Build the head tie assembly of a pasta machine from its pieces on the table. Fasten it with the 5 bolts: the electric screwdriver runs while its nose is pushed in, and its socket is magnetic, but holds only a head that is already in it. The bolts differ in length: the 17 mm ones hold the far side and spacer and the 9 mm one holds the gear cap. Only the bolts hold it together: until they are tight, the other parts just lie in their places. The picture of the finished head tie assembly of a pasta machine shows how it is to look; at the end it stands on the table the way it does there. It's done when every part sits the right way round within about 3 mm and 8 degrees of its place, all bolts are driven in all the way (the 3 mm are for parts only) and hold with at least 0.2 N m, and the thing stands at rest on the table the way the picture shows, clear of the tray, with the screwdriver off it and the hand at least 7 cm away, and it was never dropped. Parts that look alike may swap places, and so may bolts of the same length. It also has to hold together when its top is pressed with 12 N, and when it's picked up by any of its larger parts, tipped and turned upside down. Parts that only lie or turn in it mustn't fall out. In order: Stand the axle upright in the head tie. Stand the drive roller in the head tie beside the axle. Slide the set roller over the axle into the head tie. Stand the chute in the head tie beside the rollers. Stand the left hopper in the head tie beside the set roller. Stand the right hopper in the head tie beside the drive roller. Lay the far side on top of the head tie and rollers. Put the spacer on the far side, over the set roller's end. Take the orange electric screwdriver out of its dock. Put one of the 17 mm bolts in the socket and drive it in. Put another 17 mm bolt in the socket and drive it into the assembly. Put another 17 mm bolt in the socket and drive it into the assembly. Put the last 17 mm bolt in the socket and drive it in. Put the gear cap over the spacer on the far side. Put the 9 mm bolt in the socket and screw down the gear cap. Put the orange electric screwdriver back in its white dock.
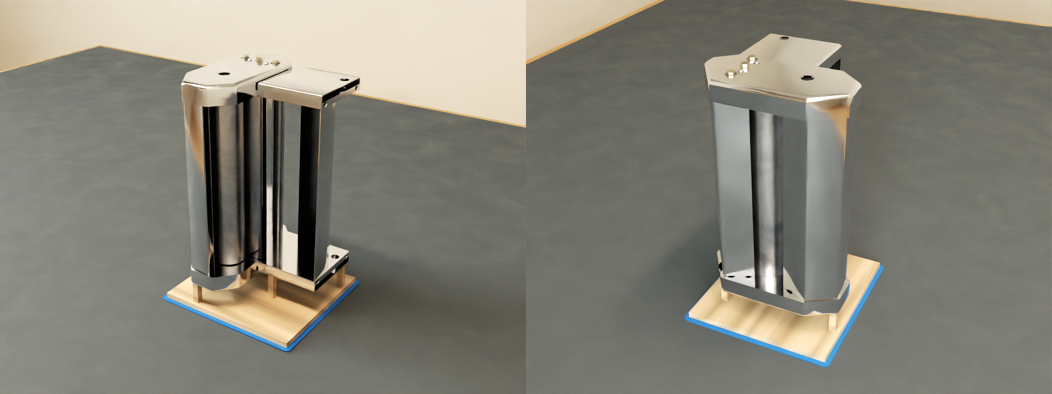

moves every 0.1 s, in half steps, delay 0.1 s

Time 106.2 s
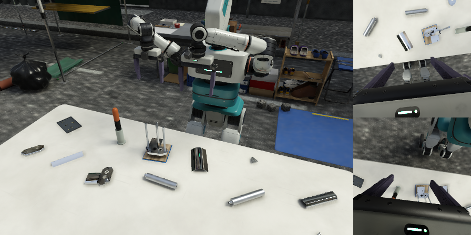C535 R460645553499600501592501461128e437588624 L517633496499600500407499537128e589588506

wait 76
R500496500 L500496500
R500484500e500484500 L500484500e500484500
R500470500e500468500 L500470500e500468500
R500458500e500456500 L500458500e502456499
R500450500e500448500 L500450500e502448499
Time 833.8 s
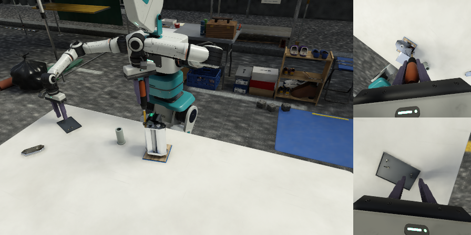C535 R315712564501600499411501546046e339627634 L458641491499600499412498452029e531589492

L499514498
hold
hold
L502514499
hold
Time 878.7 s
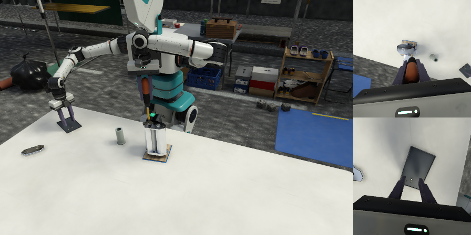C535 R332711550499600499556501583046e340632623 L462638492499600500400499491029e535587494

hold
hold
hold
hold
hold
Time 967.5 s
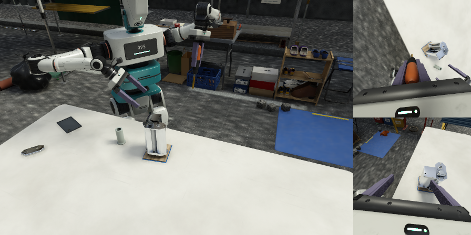C535 R448657524570571493482508402128e326613536 L521623547487595473440471426029e553586631

R402522479506512510500
R399522481508510512500
R402524482508510512500
R404524480505512512500
R402520482505512512500e474528565
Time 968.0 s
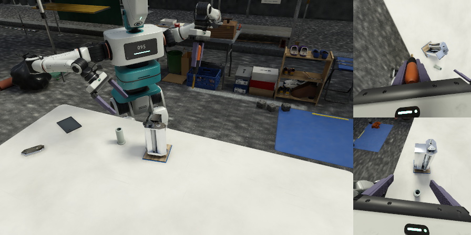C535 R421663518563577491471512405128e311620556 L521623547487595473440471426029e553586631

R402518484508512512500
R403520483508512512500
R404524477506514513500e490516546
R404526477506514513500
R401528477506512513500
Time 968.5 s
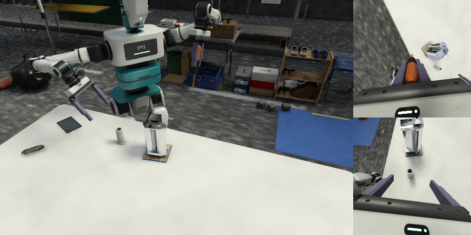C535 R394669513553584488458514410128e305627573 L521623547487595473440471426029e553586631

R398530483508512512500
R398530486508514512500e496508532
R402526484506514513500
R403524483506514513500
R403522483506516513500e499498511
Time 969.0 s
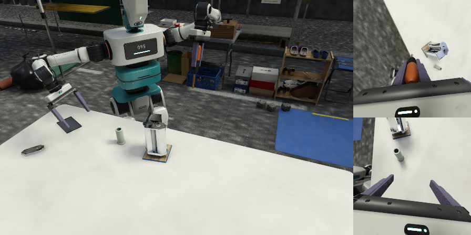C535 R366677508542590488446515417128e304628583 L521623547487595473440471426029e553586631

R405522485507516515500
R405526485507514515500
R403528483507514515500e499494496
R404528480507516515500
R405528479507516515500
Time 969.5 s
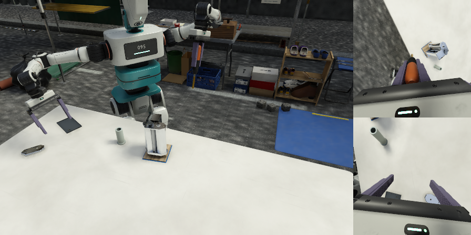C535 R339684504529595490433513427128e304627585 L521623547487595473440471426029e553586631

R406528483507518515500e501492483
R406532489509518516500
R407536488510518518500
R409542486509520519500
R421550489509522519500e507496468
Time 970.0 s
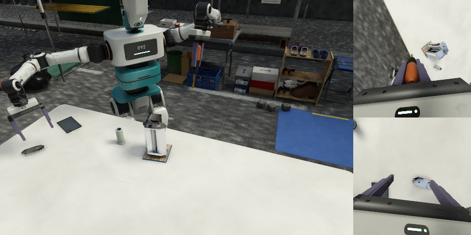C535 R313692499515599495421509440128e304624579 L521623547487595473440471426029e553586631

R442554494510520518500
R468548496506514513500
R490540501
R500520500
R500504500498500501500
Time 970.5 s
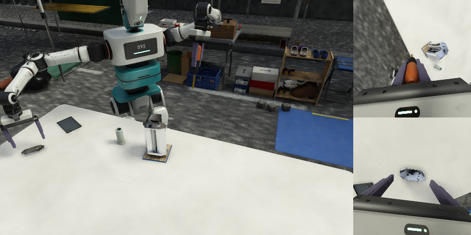C535 R299705498502600501412502453128e306622571 L521623547487595473440471426029e553585631

R500500500
hold
hold
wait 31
R499508498
R495530497500502500500
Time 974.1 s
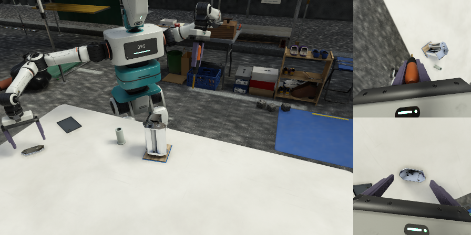C535 R299706498501600500412501453128e306622572 L521623547487595473440471426029e553585631

R493546495
R497542497e504506489
R500532500
R501524502
R500518500
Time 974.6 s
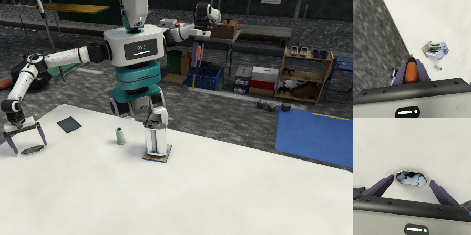C535 R299716497501600501412501453128e307623568 L521623547487595473440471426029e553586631

R500514500
R502508499
hold
hold
R500500500498502501460
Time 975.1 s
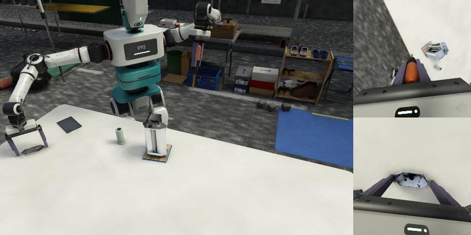C535 R299719497501600500412501453128e307623567 L521623547487595473440471426029e553586631

R500500500498502501460
R498500501500500500460
hold
R500500500500500500460
R500500500500500500490
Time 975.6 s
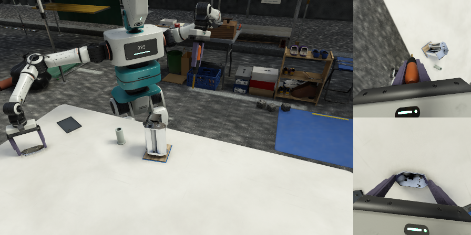C535 R299719497501600500411501454114e307623567 L521623547487595473440471426029e553586631

R500500500500500500490
R500500500500500500490
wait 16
R500488500
R499464498
R507442499500502500500
R525430502500508500500e494502524
R546430505502512499500
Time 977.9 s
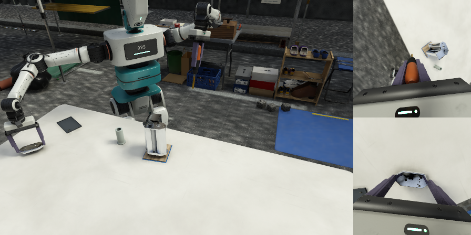C535 R300712497501600499411501455115e306622570 L521623547487595473440471426029e553586631

R568438502502512499500
R579448503503512500500
R588454501500512500500
R591460501502510499500e502502487
R592462502502510499500
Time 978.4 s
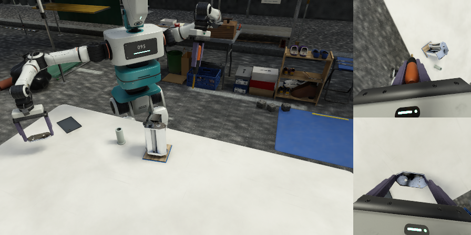C535 R318695498500600499406500465115e305622572 L521623547487595473440471426029e553586631

R591462501502510499500
R595464500500510497500
R596466501500510497500
R593464504502508499500
R593462507502508499500
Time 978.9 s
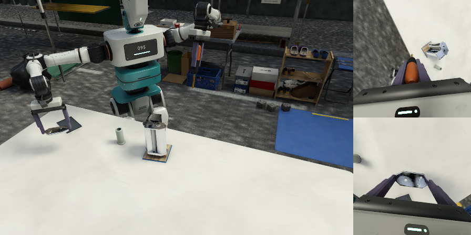C535 R344685498501600499403501475115e308621564 L521623547487595473440471426029e553586631

R594464508500510500500
R596466507500510500500
R593468504502508499500e532482443
R592468502502508499500
R595468500499508498500e545476439
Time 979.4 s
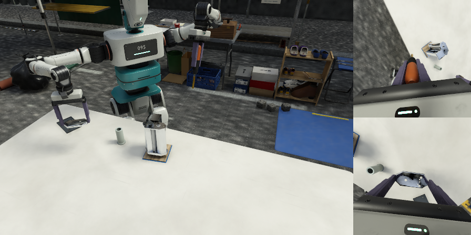C535 R370675500500600500401500483115e315618549 L521623547487595473440471426029e553586631

R597470498499510498500
R598472497499510498500e560474438
R597476498502508499500 Le497506500
R595478500502508499500e568476447
R592480502499510498500
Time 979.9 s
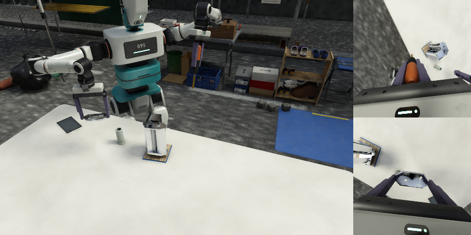C535 R397667500500600500400500492115e331612532 L521623547487595473440471426029e553585632

R593476504499510498500
R593478507500508500500
R592478505499508498500
R592478502499510498500e578474474
R593480504500510497500
